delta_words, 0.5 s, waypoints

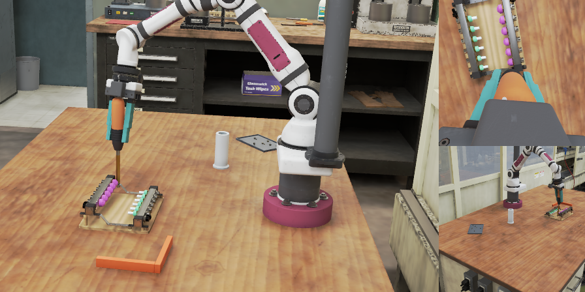R -229 491 1519, -10 96 -26, -93 1 36, 32. Camera 652, 1 31 95, 100 -5 0

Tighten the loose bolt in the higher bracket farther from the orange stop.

R down 6 near 1 tipaway 0 close 32
